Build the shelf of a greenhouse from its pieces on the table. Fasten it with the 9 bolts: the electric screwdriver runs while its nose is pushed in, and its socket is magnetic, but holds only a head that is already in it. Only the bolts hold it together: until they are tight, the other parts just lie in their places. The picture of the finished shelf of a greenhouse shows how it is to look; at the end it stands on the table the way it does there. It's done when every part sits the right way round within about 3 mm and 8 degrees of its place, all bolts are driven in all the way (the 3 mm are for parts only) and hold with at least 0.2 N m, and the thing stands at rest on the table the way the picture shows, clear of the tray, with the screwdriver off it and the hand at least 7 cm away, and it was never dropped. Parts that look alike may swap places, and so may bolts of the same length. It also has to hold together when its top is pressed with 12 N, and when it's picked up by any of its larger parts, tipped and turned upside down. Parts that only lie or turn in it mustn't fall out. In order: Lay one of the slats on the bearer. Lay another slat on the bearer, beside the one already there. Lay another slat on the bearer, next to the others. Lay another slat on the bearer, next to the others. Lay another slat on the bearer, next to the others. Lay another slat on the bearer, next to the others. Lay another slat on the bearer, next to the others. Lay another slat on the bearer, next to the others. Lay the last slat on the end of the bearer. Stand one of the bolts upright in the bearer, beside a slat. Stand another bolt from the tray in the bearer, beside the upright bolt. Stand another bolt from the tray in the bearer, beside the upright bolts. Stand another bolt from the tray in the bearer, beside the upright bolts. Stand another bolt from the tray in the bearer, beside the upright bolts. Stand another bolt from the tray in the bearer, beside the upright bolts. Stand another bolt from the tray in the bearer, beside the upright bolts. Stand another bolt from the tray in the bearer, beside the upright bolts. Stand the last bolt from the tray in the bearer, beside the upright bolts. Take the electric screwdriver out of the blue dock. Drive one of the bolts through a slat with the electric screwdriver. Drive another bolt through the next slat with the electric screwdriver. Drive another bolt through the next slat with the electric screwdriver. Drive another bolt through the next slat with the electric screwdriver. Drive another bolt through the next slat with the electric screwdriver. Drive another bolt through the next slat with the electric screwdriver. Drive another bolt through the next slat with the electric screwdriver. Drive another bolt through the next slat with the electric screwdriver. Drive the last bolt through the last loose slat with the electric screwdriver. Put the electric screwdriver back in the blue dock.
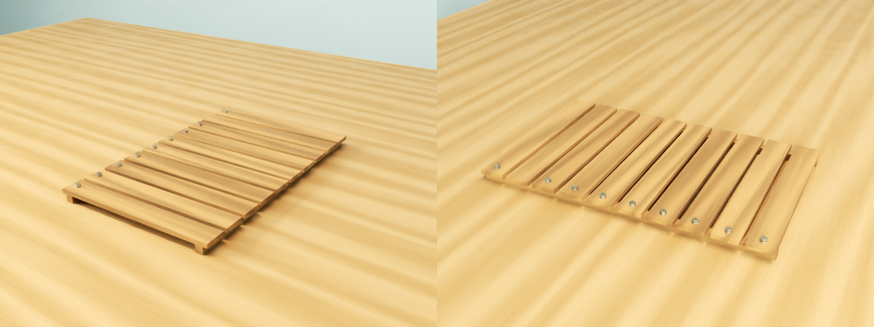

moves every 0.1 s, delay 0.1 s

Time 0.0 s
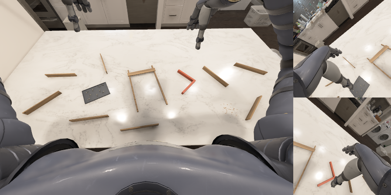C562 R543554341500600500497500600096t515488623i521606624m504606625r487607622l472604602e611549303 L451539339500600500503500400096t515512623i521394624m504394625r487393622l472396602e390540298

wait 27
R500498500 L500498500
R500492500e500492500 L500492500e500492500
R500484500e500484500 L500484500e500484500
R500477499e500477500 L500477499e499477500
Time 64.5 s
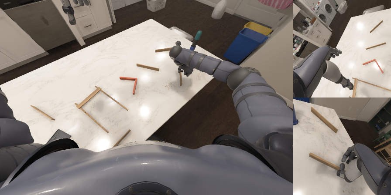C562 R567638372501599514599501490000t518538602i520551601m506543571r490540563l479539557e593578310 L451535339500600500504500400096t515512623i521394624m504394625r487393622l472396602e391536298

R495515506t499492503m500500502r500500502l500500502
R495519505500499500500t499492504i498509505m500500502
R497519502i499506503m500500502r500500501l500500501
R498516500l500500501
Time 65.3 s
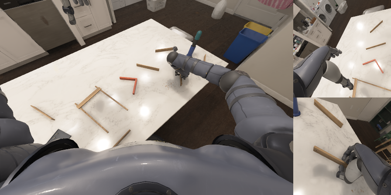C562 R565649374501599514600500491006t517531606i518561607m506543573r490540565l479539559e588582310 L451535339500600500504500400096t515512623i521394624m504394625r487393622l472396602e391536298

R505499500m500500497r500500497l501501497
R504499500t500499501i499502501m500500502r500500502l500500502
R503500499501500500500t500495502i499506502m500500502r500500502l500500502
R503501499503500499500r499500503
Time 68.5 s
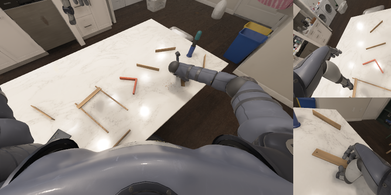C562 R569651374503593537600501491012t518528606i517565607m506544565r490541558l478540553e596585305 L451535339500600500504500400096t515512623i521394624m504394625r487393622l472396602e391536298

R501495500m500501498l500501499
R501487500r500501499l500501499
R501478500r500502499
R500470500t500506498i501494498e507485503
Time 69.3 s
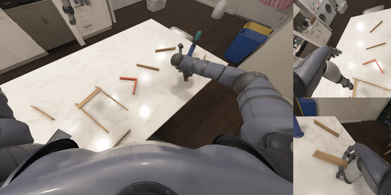C562 R569638374503593537600501491012t517528607i518565608m506545562r490543556l478542551e599579306 L451535339500600500504500400096t515512623i521394624m504394625r487393622l472396602e391536298

hold
hold
hold
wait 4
B495500498
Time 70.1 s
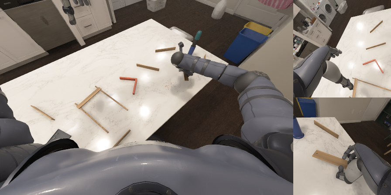C562 R569636374503593537600501491012t517528607i518565608m506545562r490543556l478542551e600578306 L451535339500600500504500400096t515512623i521394624m504394625r487393622l472396602e391536298

R503500498 L502500501 B482500494
R507499495501501500500 L505499500500501500500 B466500489
R511497491501502500500 L509497496501502500500 B455501485
R511496490501502500500 L509496493501502500500 B454501484
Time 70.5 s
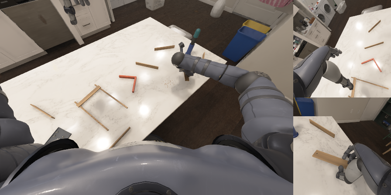C563 R570637372503593537600500490012t517528607i518565608m506545562r490543556l478542551e601578302 L452536339500600498503498400096t515512623i521394624m504394625r487393622l472396602e392536296

L505497496 B461500487
R497501503 L498501503 B475500494
R490504509499499499500 L491505506499499500500 B491500499
R487503510499498499500 L488504504499498500500 B500500505
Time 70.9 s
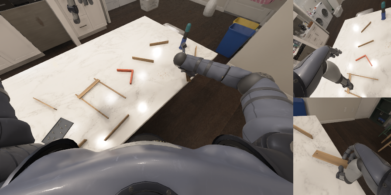C562 R572636373504592538599501489012t517528607i518565608m506545562r490543556l478542551e601579306 L454534340500600500501500400096t515512623i521394624m504394625r487393622l472396602e392536301

R485502509499497500500 L488501499500497500500 B502500514
R483499507500497500500 L487499493500496500500e489497489 B500500522
R480497506501496500500t501506497e486498509 L485498489500496500500 B500500530
R480498506500496500500 L483499490500497500500 B500500537
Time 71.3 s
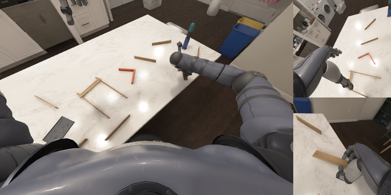C562 R565636376502593537600500493012t517528607i518565608m506545562r490543556l478542551e594579309 L448534338500600499506499400096t515512623i521394624m504394625r487393622l472396602e386535293

R481499508500497500500 L485501494500497500500e488499488 B500500543
R482502507500497500500 L487502496500497500500 B500500549
R483500506500497500500 L488499494500497500500 B500500556
R483499505500497500500 L488498492500497500500e491498489 B500500562
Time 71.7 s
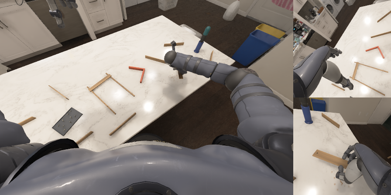C562 R558637378501593537600500498012t518528606i518565608m506545562r490543556l478542551e592579309 L443535335500600499510499401096t515512623i521394624m504394625r487393622l472396602e384535291

R484499505501497500500 L488499492500497500500 B500500567
R486499504501497500500t500506498 L489500494500497500500 B500500571
R488500503500498500500 L491500495500498500500e493499491 B500500575
R489500503500498500500 L493500495500498500500 B500500578
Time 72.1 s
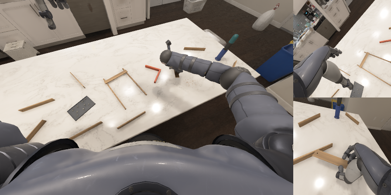C562 R551636381499593538600500502012t518528606i518565608m506545562r490543556l478542551e583579314 L438535332500600499515499401096t515512623i521394624m504394625r487393622l472396602e378534283

R490499502500498500500 L493499495500498500500 B500500581
R491499502 L494499495500498500500 B500500584
R493500502500499500500 L495499496 B500500586
R494500502 L496500497500499500500e496498494 B500500586
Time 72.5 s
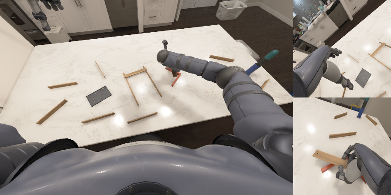C562 R547636382498593537600500504012t518528607i518565608m506545562r490543556l478542551e580580316 L435535331500600499518499402096t515512623i521394624m504394625r487393622l472396602e377534280

R496499501501499500500 B500500586
B500500586
R501500499 B500500585
R502500499 L501500500 B500500582
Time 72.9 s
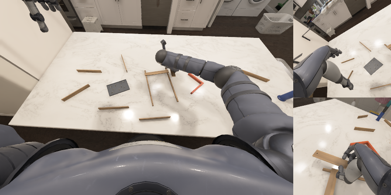C562 R546636382498593538600500506012t518528607i518565608m506545562r490543556l478542551e582580313 L434535330500600499518499402096t515512623i521394624m504394625r487393622l472396602e378534283

R504500498 L503500501 B500500579
R506500498500501500500 L505499502500501500500 B500500576
R508500497e505496500 L506499503500502500500 B500500573
R509500497500502500500 L506500503 B500500568
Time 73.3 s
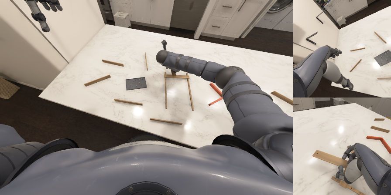C562 R547637382498593538600500505012t518528607i518565608m506545562r490543556l478542551e582579315 L435535331500600499517499402096t515512623i521394624m504394625r487393622l472396602e377534281

R511499497500502500500 L507500504500502500500e505502508 B500500563
R513500496499502500500 L509500505500502500500 B500500557
R514500496500503500500 L511500505500503500500 B500500551
R515500495500503500500 L512500505501503500500e508502510 B500500544
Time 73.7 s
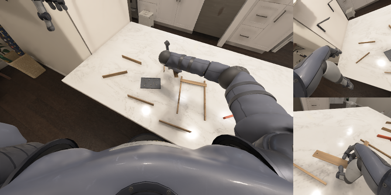C562 R552637381499593537600500502012t518528607i518565608m506545562r490543556l478542551e587579312 L438535333501600499515499401096t515512623i521394624m504394625r487393622l472396602e381535287

R516499494500503501500 L512499506501503500500 B500500538
R517500493500503501500 L513500506500503500500 B500500531
R518501493500503500500 L513500506500503501500e511501511 B500500523
R519500493500503500500 L514500507500503501500 B500500515
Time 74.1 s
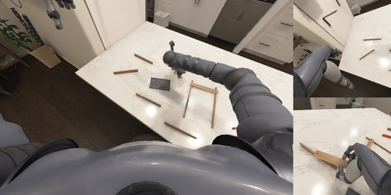C562 R558637378500593538600501498012t518528607i518565608m506545562r490543556l478542551e592579310 L443535335501600500510500401096t515512623i521394624m504394625r487393622l472396602e384535291

R520500493500503500500 L515499507500503500500 B500500508
R519499493500504500500 L515499506500504500500e511502512
R516500493500503500500 L512500505500503500500
R510500495500502500500 L508501504500502500500
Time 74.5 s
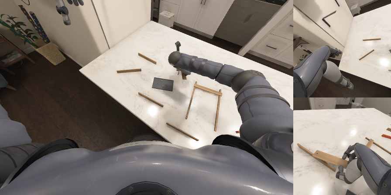C562 R566636375502593537600500493012t518528607i518565608m506545562r490543556l478542551e597579307 L449534338500600500505500400096t515512623i521394624m504394625r487393622l472396602e388535296

R506501497 L505500502
hold
hold
hold
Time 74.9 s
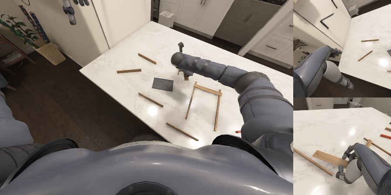C562 R569637374503593537600500491012t518528607i518565608m506545562r490543556l478542551e600579305 L451535339500600500504500400096t515512623i521394624m504394625r487393622l472396602e390535297

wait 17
R500497500
R500486499
R501475498
R501470499
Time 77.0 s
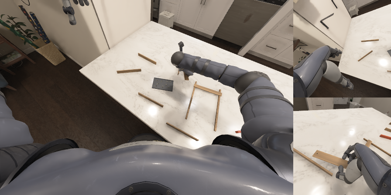C562 R569634374503593537600500491012t518528607i518565608m506545562r490543556l478542551e600578305 L451535339500600500504500400096t515512623i521394624m504394625r487393622l472396602e390535297

R500473500
R499485500
hold
Rt500506497
